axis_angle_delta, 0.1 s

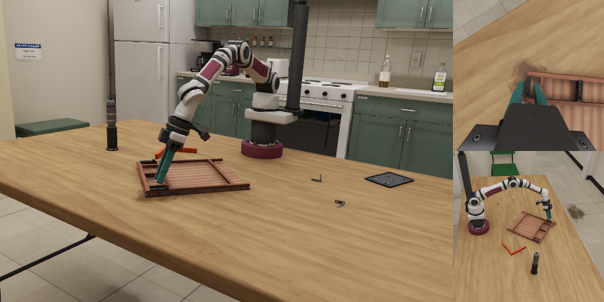R 602 -9 55, 27 -22 -94, -63 -78 0, 22. Camera 1334 661 406, -82 -51 -26, -54 84 5

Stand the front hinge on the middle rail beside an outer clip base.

position: -0.3 0.5 0.7; rotation: 0.86 0.29 -0.43 1.2
